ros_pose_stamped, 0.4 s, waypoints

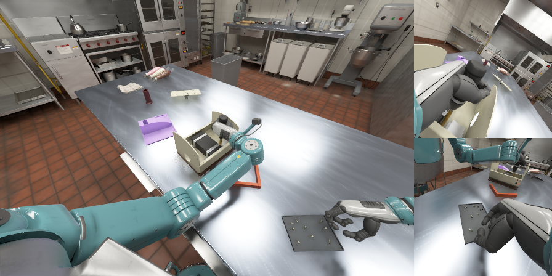R 408 -302 37, -47 15 -87, 31 95 0, 2, tips 18 34 106, 18 59 108, 6 43 74. L 658 142 157, 94 23 -25, 22 -97 -4, 0, tips 15 -43 122, 21 -47 125, 5 -42 122. Base. Head 21 45. Camera 177 30 527, 66 26 -70, 36 -93 0
right_pose: {position: {x: 0.4083, y: -0.3015, z: 0.0370}, orientation: {x: -0.149, y: -0.955, z: -0.041, w: 0.254}}
right_gripper: {position: 0.0022}
right_thumb: {thumb_x: 0.0178, thumb_y: 0.0340, thumb_z: 0.1064}
right_index: {index_x: 0.0182, index_y: 0.0593, index_z: 0.1080}
right_middle: {middle_x: 0.0065, middle_y: 0.0432, middle_z: 0.0737}
left_pose: {position: {x: 0.6577, y: 0.1421, z: 0.1567}, orientation: {x: -0.787, y: -0.075, z: -0.607, w: 0.086}}
left_gripper: {position: 0.0000}
left_thumb: {thumb_x: 0.0150, thumb_y: -0.0432, thumb_z: 0.1224}
left_index: {index_x: 0.0212, index_y: -0.0474, index_z: 0.1246}
left_middle: {middle_x: 0.0048, middle_y: -0.0419, middle_z: 0.1219}
base: {forward: 0.0000, left: 0.0000, turn_left: 0.000}
head: {pan: 0.370, tilt: 0.779}

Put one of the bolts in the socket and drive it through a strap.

right_pose: {position: {x: 0.4081, y: -0.3019, z: 0.0370}, orientation: {x: -0.149, y: -0.955, z: -0.041, w: 0.254}}
right_gripper: {position: 0.0023}
right_thumb: {thumb_x: 0.0179, thumb_y: 0.0345, thumb_z: 0.1064}
right_index: {index_x: 0.0181, index_y: 0.0590, index_z: 0.1078}
right_middle: {middle_x: 0.0064, middle_y: 0.0438, middle_z: 0.0738}
left_pose: {position: {x: 0.6586, y: 0.1443, z: 0.1566}, orientation: {x: -0.787, y: -0.077, z: -0.606, w: 0.085}}
left_thumb: {thumb_x: 0.0289, thumb_y: -0.0751, thumb_z: 0.1044}
left_index: {index_x: 0.0173, index_y: -0.0128, index_z: 0.1008}
left_middle: {middle_x: 0.0049, middle_y: -0.0347, middle_z: 0.1167}
head: {pan: 0.368, tilt: 0.779}
